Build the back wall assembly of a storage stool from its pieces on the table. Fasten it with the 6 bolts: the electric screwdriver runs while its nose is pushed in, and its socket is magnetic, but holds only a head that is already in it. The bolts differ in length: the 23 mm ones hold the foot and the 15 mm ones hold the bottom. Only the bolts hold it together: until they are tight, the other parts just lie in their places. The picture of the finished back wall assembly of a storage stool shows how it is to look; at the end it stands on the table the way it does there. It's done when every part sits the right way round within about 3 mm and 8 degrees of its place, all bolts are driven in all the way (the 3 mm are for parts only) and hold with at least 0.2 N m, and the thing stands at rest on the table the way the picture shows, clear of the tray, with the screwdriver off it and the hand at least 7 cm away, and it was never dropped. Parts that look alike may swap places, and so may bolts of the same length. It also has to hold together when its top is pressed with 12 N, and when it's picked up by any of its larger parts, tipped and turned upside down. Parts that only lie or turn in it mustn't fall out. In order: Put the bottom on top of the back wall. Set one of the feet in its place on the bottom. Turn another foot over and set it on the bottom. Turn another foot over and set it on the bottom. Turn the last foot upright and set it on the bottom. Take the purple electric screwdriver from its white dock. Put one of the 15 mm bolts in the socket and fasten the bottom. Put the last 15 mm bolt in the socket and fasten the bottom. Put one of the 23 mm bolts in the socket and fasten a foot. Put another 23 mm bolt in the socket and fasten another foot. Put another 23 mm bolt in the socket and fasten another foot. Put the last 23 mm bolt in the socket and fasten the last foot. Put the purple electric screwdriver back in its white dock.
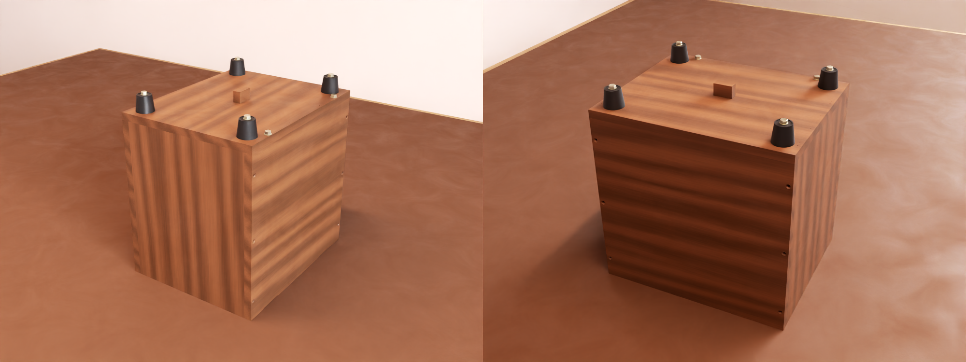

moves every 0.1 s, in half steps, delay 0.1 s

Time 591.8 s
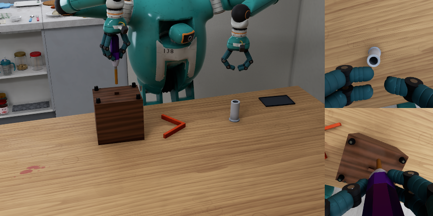C527 R457627621495600500421497439021t500481645i512518646m488520646e404589666 L577655652499600499400499500011t500515629i512486630m488486630e623585710

R603508532500474498500 L608506511500478500500
R603512532500474498500 L607504513500478500500
R602522534502476498500 L607506515502478500500
R600520534500476498500 L601498512500480500500
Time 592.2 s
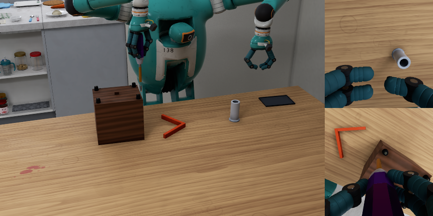C527 R480629629497600499434497425021t500481645i512518646m488520646e416588659 L600656655500600500401500483011t500515629i512486630m488486630e632586722

R600520534500474498500 L593498513500480498500
R598520534500474500500e576504476 L575500510500482498500e511498526
R597520532500474500500 L558502506500488500500
R597522532500474498500 L534502503500492500500
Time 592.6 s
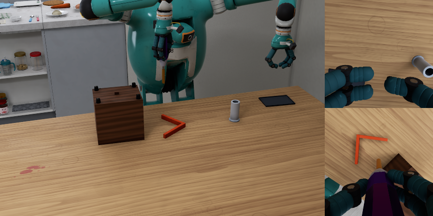C527 R504634637497600499452497412021t500481645i512518646m488520646e437590652 L622655658500600500405500468011t500515629i512486630m488486630e636587731

R598524534500474498500 L518502502
R596524534498474498500 L506500501
R597526532498474498500
R597528532500476498500
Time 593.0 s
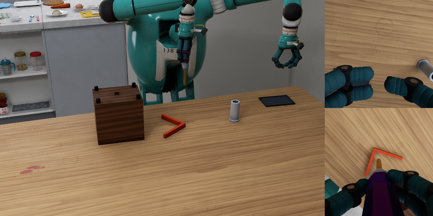C527 R523639643498600498468498405021t500481645i512518646m488520646e451592650 L625656658500600500406500465011t500515629i512486630m488486630e637587731

R595528529500476500500
R595528529498474500500m500477490
R595530529498474498500
R595534531500474498500
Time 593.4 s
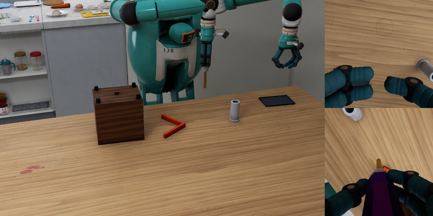C527 R544645649498600498487497401021t500481645i512518646m488520646e471596652 L625656658500600500406500465011t500515629i512486630m488486630e637587731

R594536533498474498500
R588538534498474498500
R580538531498474498500
R565540525498478500500
